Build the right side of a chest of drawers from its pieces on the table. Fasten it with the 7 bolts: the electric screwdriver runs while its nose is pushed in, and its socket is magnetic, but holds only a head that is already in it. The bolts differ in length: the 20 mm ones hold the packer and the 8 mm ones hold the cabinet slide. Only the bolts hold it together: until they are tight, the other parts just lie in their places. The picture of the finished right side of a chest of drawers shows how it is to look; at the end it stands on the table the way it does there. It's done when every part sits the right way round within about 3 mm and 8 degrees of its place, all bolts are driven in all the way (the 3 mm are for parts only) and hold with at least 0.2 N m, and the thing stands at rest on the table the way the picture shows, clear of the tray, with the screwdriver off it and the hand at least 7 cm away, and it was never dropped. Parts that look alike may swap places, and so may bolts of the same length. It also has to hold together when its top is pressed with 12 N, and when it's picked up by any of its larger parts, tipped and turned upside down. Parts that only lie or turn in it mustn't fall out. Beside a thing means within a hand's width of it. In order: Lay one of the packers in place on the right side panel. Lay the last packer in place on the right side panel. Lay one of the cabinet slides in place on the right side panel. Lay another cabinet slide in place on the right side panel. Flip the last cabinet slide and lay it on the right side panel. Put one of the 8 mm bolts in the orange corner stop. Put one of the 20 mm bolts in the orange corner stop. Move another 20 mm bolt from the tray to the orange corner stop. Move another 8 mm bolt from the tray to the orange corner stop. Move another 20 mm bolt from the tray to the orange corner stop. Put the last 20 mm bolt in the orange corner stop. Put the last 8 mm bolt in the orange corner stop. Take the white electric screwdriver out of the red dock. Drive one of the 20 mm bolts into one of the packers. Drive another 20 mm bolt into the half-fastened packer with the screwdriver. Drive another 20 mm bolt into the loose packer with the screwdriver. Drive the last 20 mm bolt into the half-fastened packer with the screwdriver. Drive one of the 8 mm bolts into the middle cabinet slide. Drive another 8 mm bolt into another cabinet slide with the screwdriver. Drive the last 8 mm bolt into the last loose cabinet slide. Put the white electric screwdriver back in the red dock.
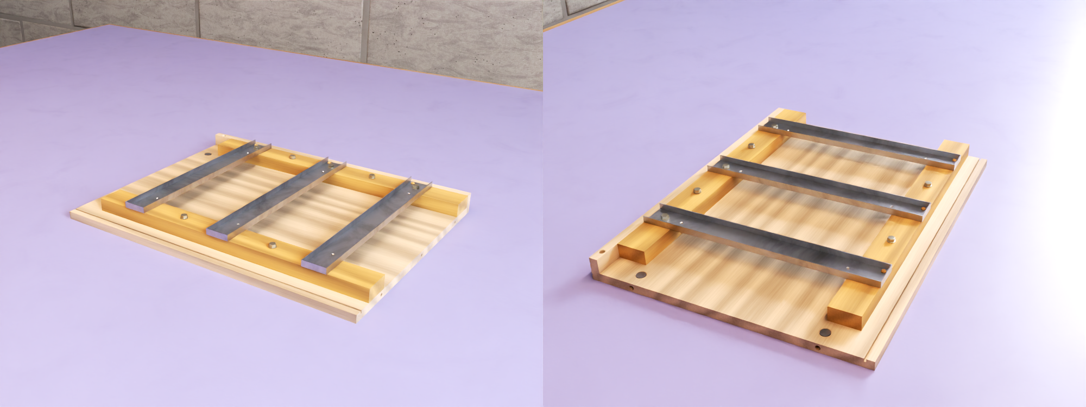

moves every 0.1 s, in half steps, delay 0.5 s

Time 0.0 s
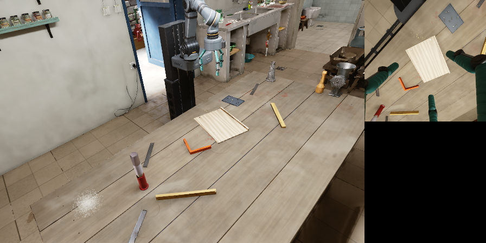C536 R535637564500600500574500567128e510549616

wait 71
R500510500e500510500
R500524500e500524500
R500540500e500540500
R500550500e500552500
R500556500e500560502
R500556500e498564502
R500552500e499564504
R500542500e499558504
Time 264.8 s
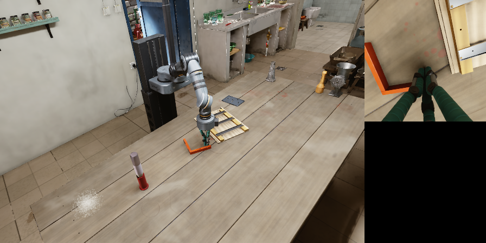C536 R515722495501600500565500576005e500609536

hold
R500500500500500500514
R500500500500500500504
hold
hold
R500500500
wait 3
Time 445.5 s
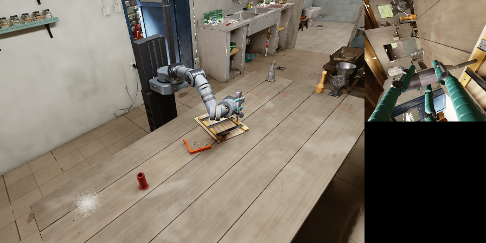C536 R573683541560531574522582447052e507628531

R524510534480500519500
R524512534478500519500
R524514534478500519500
R523512530478500521500
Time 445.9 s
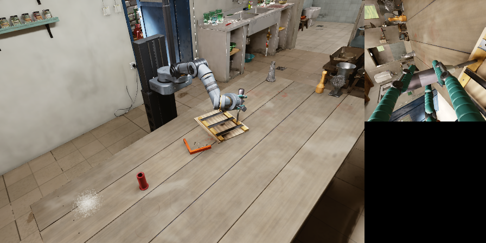C536 R577684546555549568513575435052e513616540

R522506526476500520500
R515496523475500518500
R509488521477498517500
R488488511477496515500
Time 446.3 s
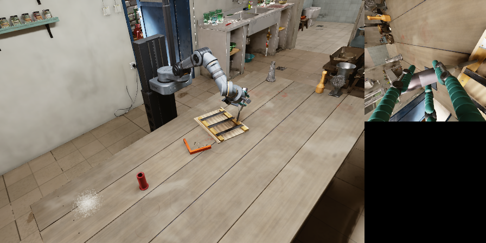C536 R582687553546567558503564423052e520606552

R467494499478494513500
R439502491482492510500
R418510483481488508500
R407516478481486508500
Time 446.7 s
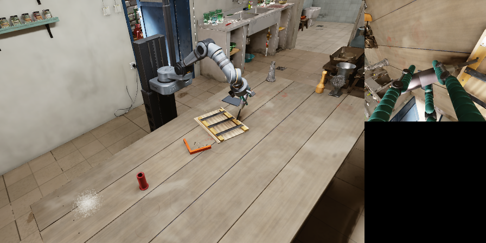C536 R586687559535583544494549413052e526598565

R400520475484486510500
R396522474484486510500
R395522472482486512500
R395520472482486512500
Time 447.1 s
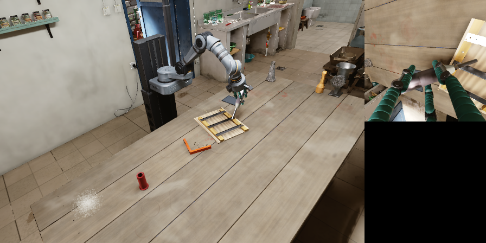C536 R574688557527591532497534406052e521591572

R395522472484484512500
R395522470484484512500
R394522466484486512500
R400522467484486512500
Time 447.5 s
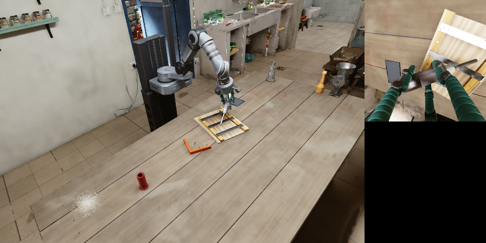C536 R552693552518596521505521402052e513585574

R407524470487486513500
R425530476490490510500
R447534483494494508500
R469536489495496505500
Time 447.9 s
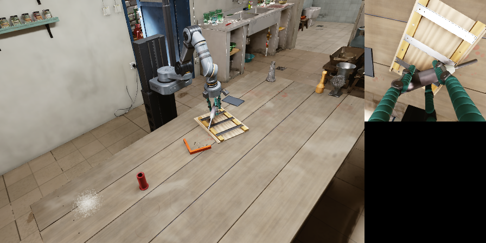C536 R533698546510599511513510401052e507583574

R487534495
R496530501
R498522500
R498514500
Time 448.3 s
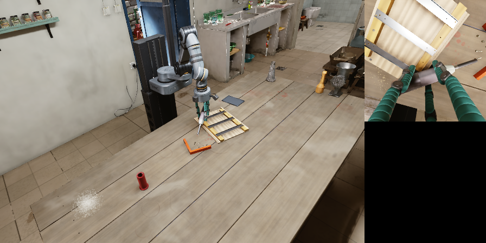C536 R513705540502600503521502402052e500583569

R500508500
hold
hold
hold
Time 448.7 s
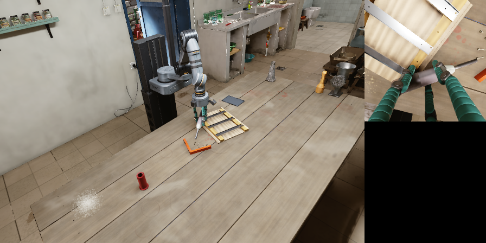C536 R511712539501600502522501403052e502586565

hold
hold
R500498500498500500500
hold
hold
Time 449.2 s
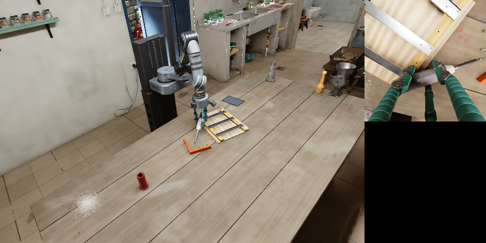C536 R512714539501600501522501403052e502587564

R498498500
hold
hold
hold
hold
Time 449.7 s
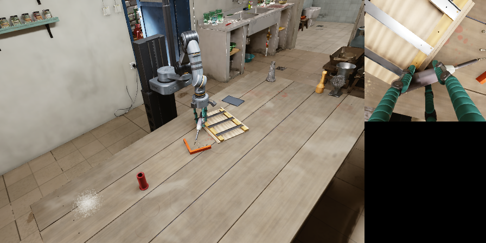C536 R511714539501600501522501403052e502587564

R500502500
R500504500
R500506500
R500506500
R500506500
R498506502
hold
R500496500502500500500
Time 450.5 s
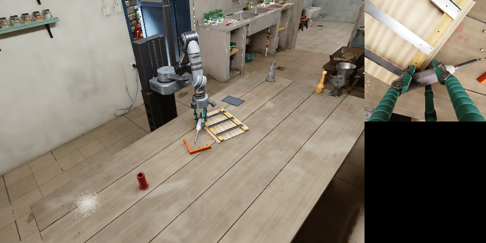C536 R511715539501600501522501403052e503588563

hold
R500498500502500500500
R500498500
hold
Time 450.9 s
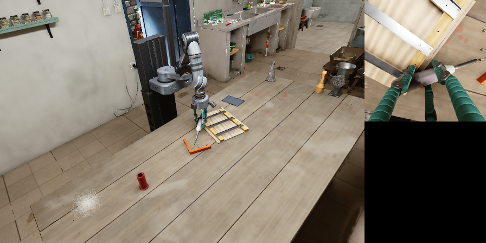C536 R511716539500600498522498403052e503588563

hold
hold
hold
hold
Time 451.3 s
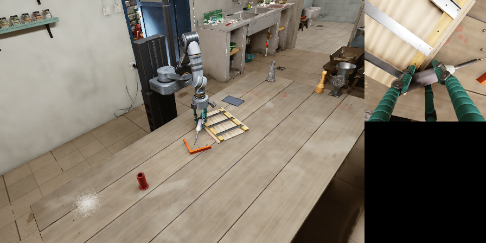C536 R511716539500600499522499402052e503588563

hold
hold
R500498502502498500500
R498498502
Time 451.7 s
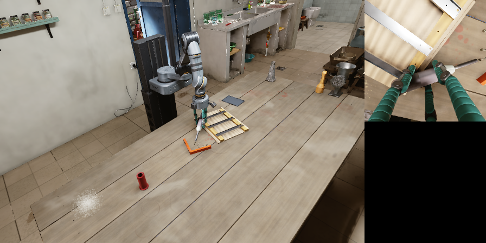C536 R511716539500600500522500402052e503588563

R498496498504498499500
R495492495504498499500
R494492493
R496494491502498500500
R497494488500498500500
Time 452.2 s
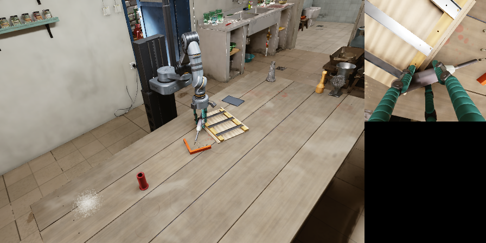C536 R511716539500600500522500403052e503588563

R495496487
R494498481
R493498477
R492498473
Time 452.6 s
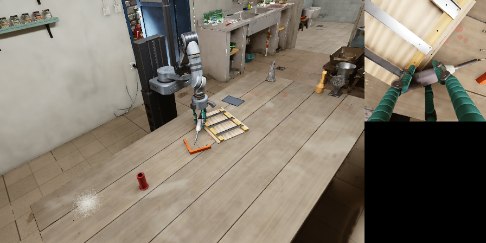C536 R510715538501600502524502403052e501588562

R492498473
R492498473
R492496473
R492496473
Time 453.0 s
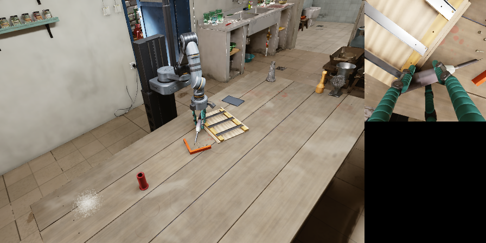C536 R509714534501600502525502403052e500589559

R493498477
R493498479
R494498483
R495496487
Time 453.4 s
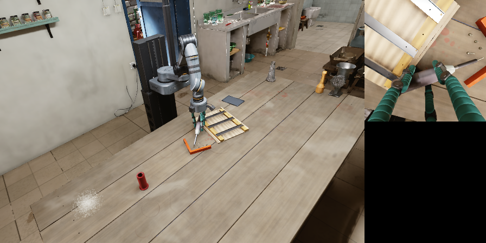C536 R508714529501600502525502403052e498590556

R498496492
hold
R500498500
hold
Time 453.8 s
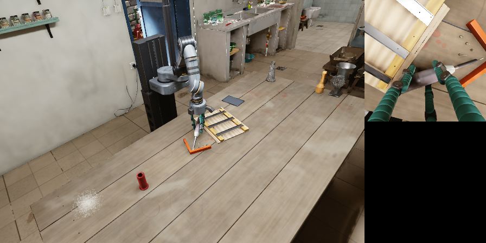C536 R506714524501600502525502403052e497592553

R500498500
hold
hold
hold
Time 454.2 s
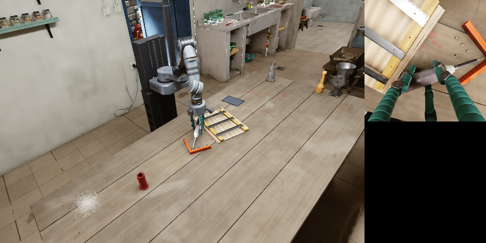C536 R506714522501600502525502403052e497592553

hold
R497490497506500499500
R496474491518500496500
R494466483525500492500
R493464479527500492500
R495466479527500492500
R495468479525500492500
R495470477524502490500
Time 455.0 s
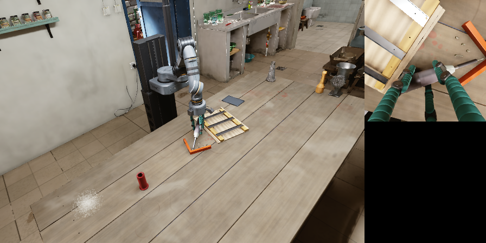C536 R506713522501600506525505403052e495592551

R492472475526502490500
R501478477521508493500
R520492479509522496500
R534498478500532500500
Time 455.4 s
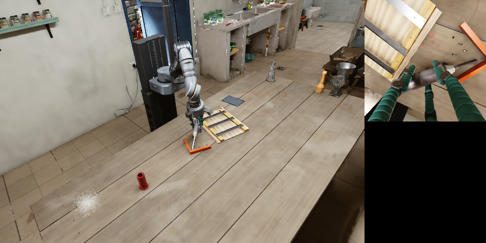C536 R504706517506596526526524406052e489598541

R538500477496534501500
R535500474498536498500
R531498473498534498500
R528498471498534498500
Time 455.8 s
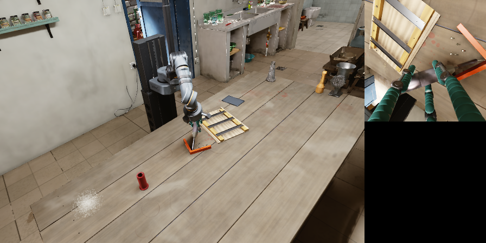C536 R504701512514590542523539411052e485606532

R529500467496534499500
R527498465496534499500
R525498464498534500500
R520498463498534500500
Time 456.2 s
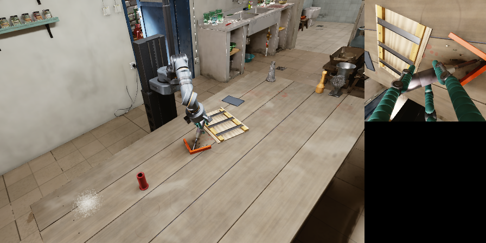C536 R512701508524590537498538408052e485608532

R518500461498534500500
R511500469496528501500
R501502479495514503500
R495506489493502506500
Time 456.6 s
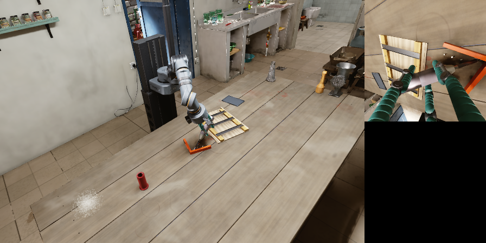C536 R519701501533590529475538411052e486609532

R492510492492498510500
R492516494489496515500
R497520497485496518500
R499522496484496520500
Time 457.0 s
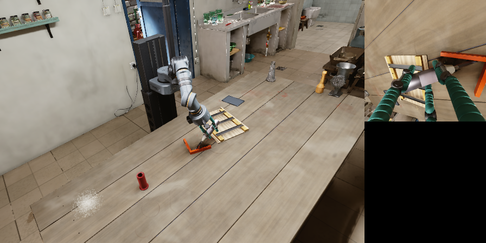C536 R522701495538590521455538419052e486610532

R499522496486496521500
R497524497486496521500
R497524497484496520500
R497524497486496520500
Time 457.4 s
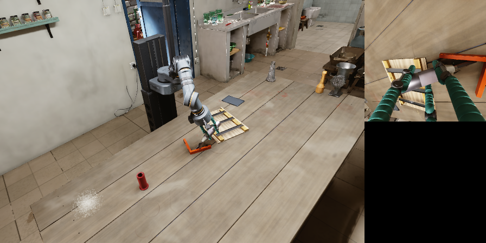C536 R523704495532593518452532419052e491609534

R497524497486496520500
R497526495486496520500
R495526495487496517500
R492520494491496514500
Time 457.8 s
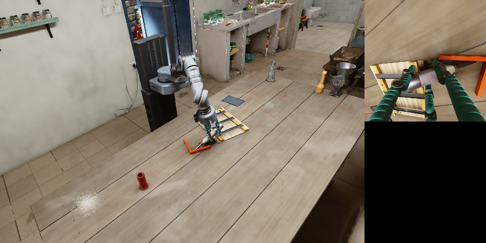C536 R526709496518598511448519417052e499608539

hold
R488502490496496501500
R490500492
hold
